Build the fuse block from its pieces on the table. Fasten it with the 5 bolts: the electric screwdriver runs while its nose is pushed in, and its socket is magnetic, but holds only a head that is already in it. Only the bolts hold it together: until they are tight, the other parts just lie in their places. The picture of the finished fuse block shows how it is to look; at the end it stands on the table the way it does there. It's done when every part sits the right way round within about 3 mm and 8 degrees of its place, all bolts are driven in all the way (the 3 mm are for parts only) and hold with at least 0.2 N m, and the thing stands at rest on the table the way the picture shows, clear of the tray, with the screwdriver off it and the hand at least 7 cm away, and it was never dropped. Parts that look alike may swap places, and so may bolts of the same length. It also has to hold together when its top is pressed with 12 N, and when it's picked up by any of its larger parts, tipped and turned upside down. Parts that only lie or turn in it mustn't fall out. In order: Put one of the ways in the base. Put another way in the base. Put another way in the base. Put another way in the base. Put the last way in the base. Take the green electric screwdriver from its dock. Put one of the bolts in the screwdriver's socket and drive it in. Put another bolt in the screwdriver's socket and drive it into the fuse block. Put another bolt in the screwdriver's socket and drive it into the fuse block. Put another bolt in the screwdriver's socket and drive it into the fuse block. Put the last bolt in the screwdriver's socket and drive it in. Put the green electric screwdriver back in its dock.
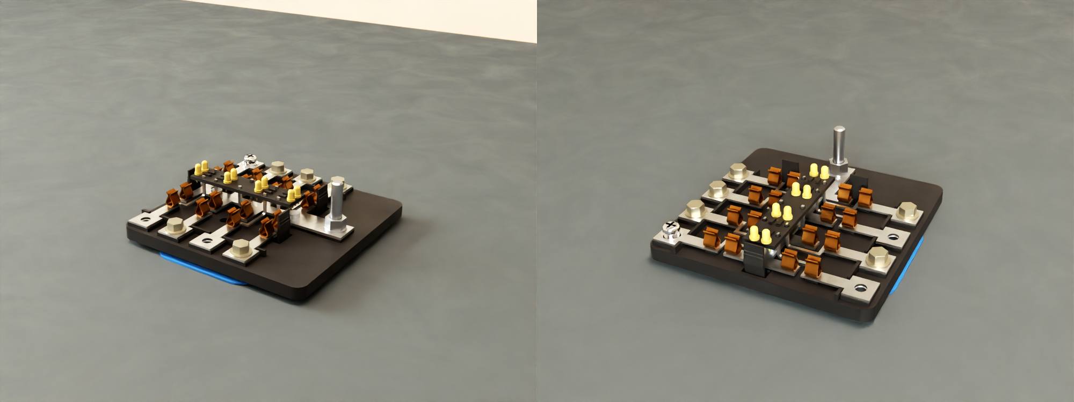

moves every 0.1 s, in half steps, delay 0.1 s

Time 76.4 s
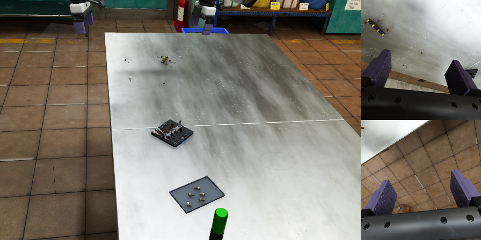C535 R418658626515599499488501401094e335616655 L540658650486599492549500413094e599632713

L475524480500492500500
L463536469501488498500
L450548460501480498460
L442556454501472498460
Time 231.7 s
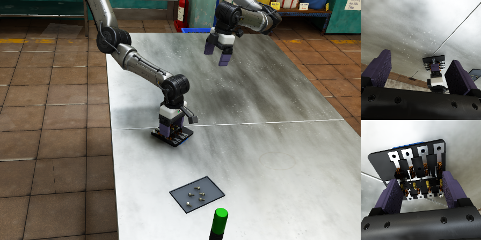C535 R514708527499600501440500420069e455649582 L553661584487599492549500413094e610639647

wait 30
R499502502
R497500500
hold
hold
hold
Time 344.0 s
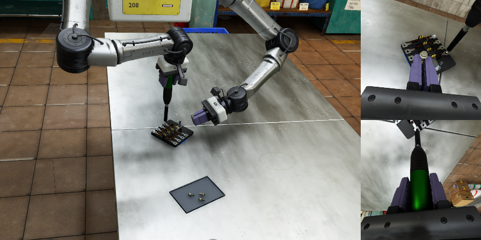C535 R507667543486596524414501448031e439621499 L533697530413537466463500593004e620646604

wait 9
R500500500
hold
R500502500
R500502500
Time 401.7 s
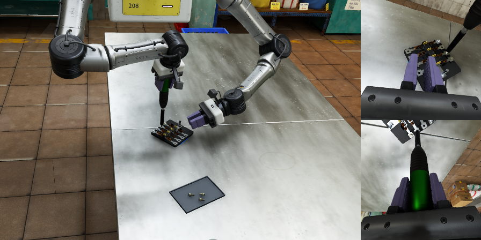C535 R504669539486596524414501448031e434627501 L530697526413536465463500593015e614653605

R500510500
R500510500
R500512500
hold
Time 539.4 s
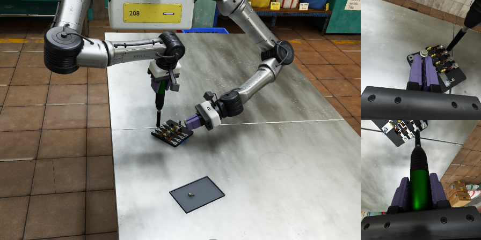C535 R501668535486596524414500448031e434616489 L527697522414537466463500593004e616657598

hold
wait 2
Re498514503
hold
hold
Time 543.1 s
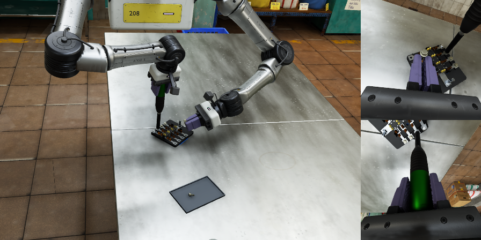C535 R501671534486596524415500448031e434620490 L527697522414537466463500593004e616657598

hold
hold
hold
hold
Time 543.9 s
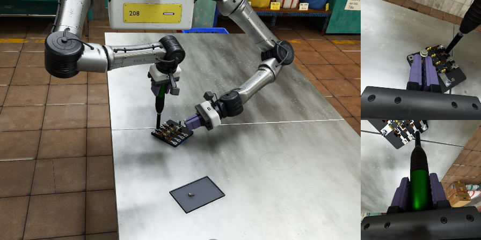C535 R501671534486596524415500448031e434622490 L527697522414537466463500593004e617657598

L492502504
L480504508
L464508514499500502500
R500508500 L453510518
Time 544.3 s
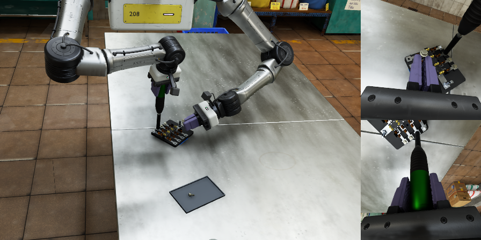C535 R501672534486596524415500448031e434625491 L523698523414537466463500593004e615658598

L449512520
R500508500 L457512516
L468510511
R500508500 L483510507
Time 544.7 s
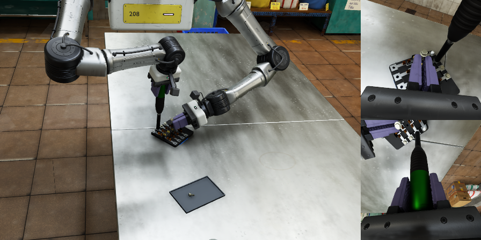C535 R501672534486596524415500448031e434625491 L515700526413536465463500593004e613661596

L492512504
R500508500 L499516502
R500508500 L500516500
L502514501
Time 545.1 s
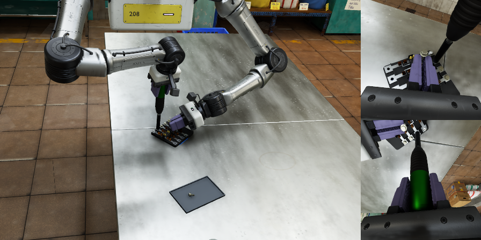C535 R501672534486596524415500447031e433625491 L513703527413536465463500593004e610663596

R502510501
hold
hold
hold
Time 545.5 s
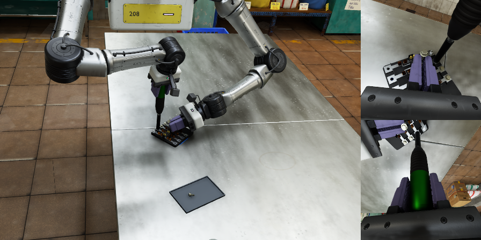C535 R501672534485596524415500448031e434625491 L513703527413535465463500593004e610664597

R499508502 Le491510513
hold
hold
hold
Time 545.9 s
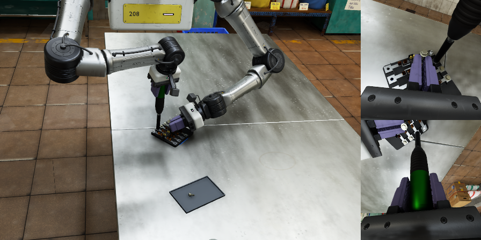C535 R501672534486596524415500448031e433625491 L513703527413535465463500593004e609665598

hold
hold
hold
hold
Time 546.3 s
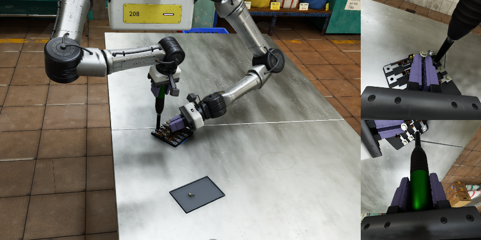C535 R501672534486596524415500448031e433625491 L513703527413535465463500593004e609665598

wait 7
R500510500
hold
hold
R500510503
hold
hold
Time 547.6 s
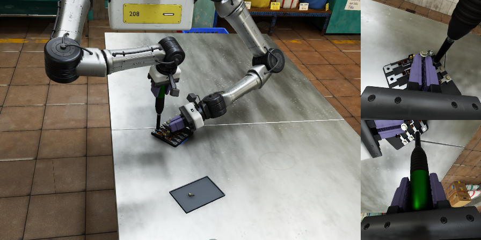C535 R501672534486596524415500448031e434625491 L513703527413535465463500593004e609665598

R500508500
R500500500
R502492501
R500488503
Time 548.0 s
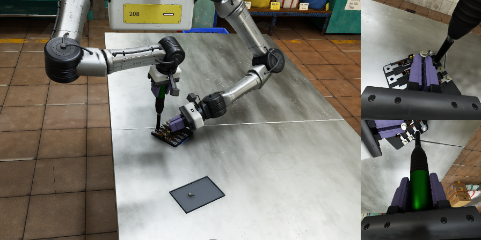C535 R501671534486596524415500448031e434625491 L513703527413535465463500593004e609665598

R500486503
R500482500
R501486498
hold
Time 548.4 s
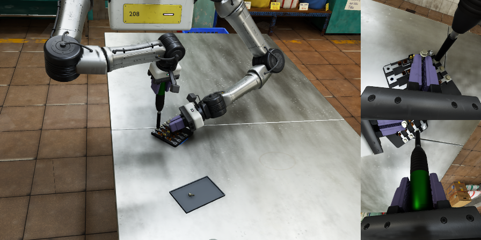C535 R501669534486596523414500448031e434623490 L513703527413535465463500593004e609665598

R502498501
hold
hold
Re498510503
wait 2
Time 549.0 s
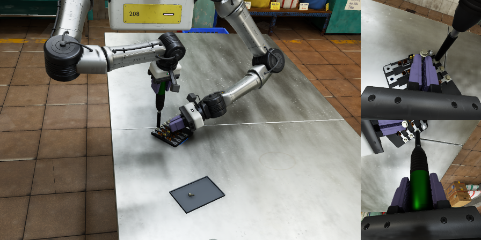C535 R501669534486596524414500448031e433624491 L513703527413535465463500593004e609665598

hold
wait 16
R500492500 L503502502
R500482500502500501500 L503494502
R502470501 L507482505
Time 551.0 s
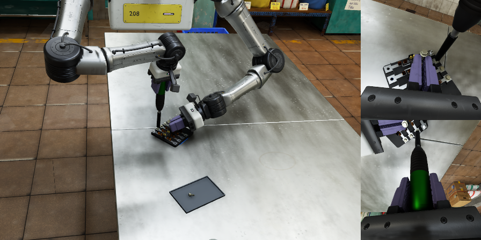C535 R501668534486596524414500448031e433624490 L513703527413536465463500593004e609664598

R502464501 L514472505
R501464498 L520472507
R500472500 L521478508
R500480500 L519488508
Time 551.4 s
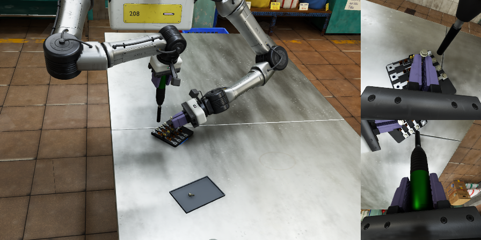C535 R501662535486596524414500448031e434621490 L515698528414536465463500593004e612661599

L511494505
hold
hold
hold
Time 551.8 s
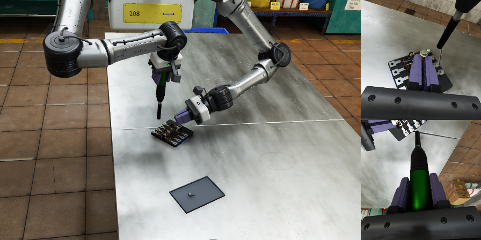C535 R501660535486596524414500448031e434620489 L518697529413536465463500593004e614659600

Le495508507
hold
hold
hold
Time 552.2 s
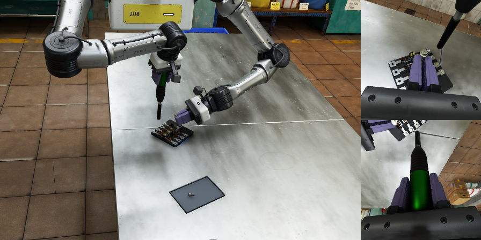C535 R501660535486596524414500448031e434620489 L518697529413536465463500593004e614660601

hold
hold
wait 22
R502494494
R505488486
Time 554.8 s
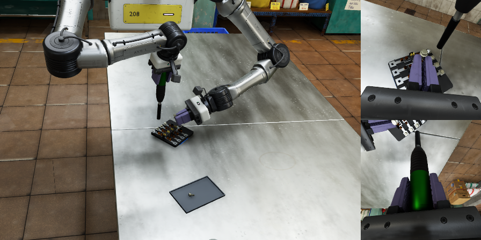C535 R501660534486596524415500448031e434620489 L518697529413536465463500593004e614660601

R510476472
R513466460
R518456447 L499498492
R520448436 L497496480500502500500
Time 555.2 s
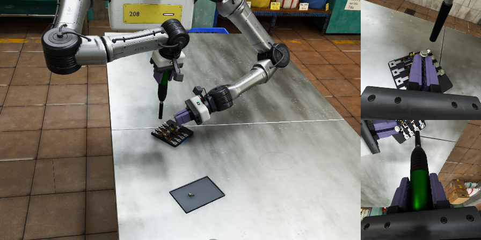C535 R503655528486596524414500448031e434617489 L518697529413536465463500593004e614660601

R521444432 L495490462500510500500
R522442430498500499500e504434491 L490486444501518498500
R523444428 L488482426501524496500
R523444426 L484480415501530496500
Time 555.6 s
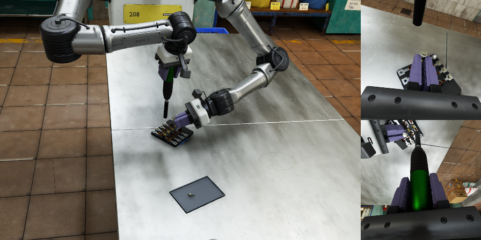C535 R508644515486596524414500448031e435607487 L516695521411537473471500596004e612662594

R520458433e508456499 L487480418501530496500
R517476441498500499500e507452500 L487482428501526496500e463494413
R510496461 L492486445501518496500
R504512483e500490500 L495490462501510498500
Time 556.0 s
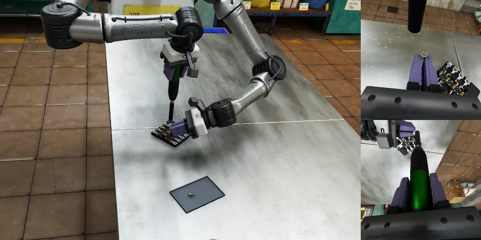C535 R512636502486596524414501448031e437597486 L514691504409540491490500600004e605664576

R501518498 L498498482
L499498494500500500500
hold
hold
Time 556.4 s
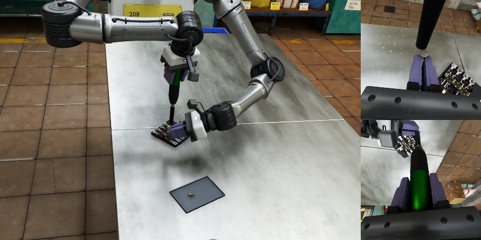C535 R512639501486596524414501448031e437596486 L513690501409540494493500600004e602663570

hold
hold
hold
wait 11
R498502503
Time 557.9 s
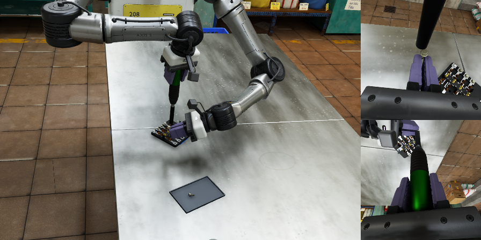C535 R512639501486596524414501448031e437596486 L513690501409540493493500600004e603663570

R493510510
R492516511
R494518508
R499514502
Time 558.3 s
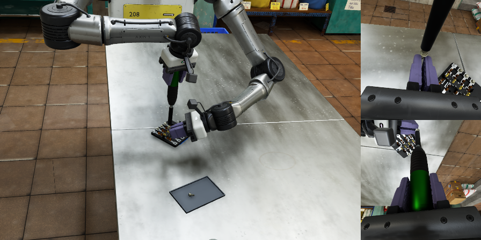C535 R511641502486596524414501448031e436598486 L513690501409540493493500600004e603663570

L500498500
hold
hold
hold
Re500514500
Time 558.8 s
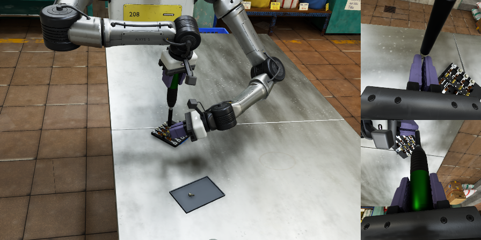C535 R511643502486596524414501448031e436599486 L513690501409540493493500600004e603663570

Le498498499
hold
hold
hold
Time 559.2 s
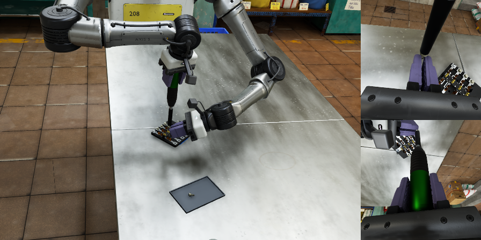C535 R511643502486596524414500448031e436600487 L513690501409540493493500600004e603662570

hold
hold
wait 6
R500500500
R500502500
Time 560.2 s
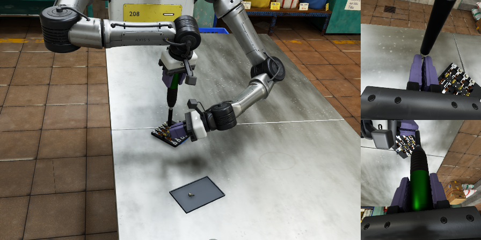C535 R511643502486596524414501448031e436600486 L513690501409540494493500600004e603662570

R500504500
R500506500
R500506500
R500508500
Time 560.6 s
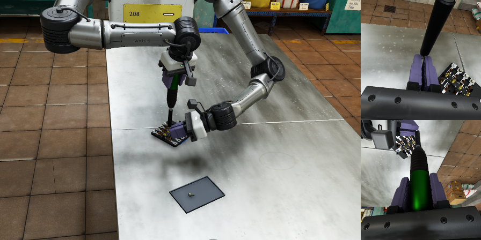C535 R511644503486596524414501448031e436600486 L513690501409541494493499600004e603662570

R500508500
hold
hold
hold
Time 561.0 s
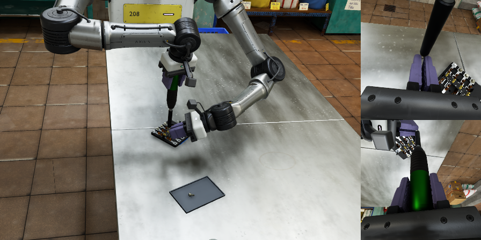C535 R511644503486596524414500448031e436601487 L513690501409541494493499600004e603662570

hold
hold
hold
hold
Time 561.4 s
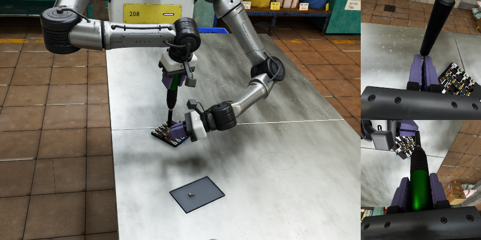C535 R511644503486596524414500448031e436601487 L513690501409541494493500600004e603662570

hold
Re499550504
hold
hold
